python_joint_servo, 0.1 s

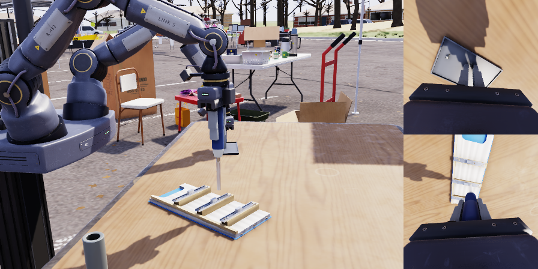R joints -14 51 -16 66 -9 64 23, 602 -180 970, 1 -1 -100, 27 96 -1, 30. L joints 7 59 -21 81 -2 35 20, 522 340 775, -1 0 -100, -58 82 0, 9. Torso joints 552. Base. Camera 775 -1106 1231, -22 94 -27, 98 22 -4
right.servo_j([-0.246, 0.888, -0.280, 1.161, -0.156, 1.116, 0.409])
right.gripper.move(0.030)
left.servo_j([0.118, 1.032, -0.370, 1.420, -0.026, 0.618, 0.342])
left.gripper.move(0.009)
torso.move(0.552)
base.move(0.000, 0.000, 0.000)

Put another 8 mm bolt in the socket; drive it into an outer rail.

right.servo_j([-0.247, 0.887, -0.280, 1.159, -0.156, 1.119, 0.409])
right.gripper.move(0.000)
left.servo_j([0.112, 1.038, -0.376, 1.420, -0.029, 0.609, 0.348])
left.gripper.move(0.006)
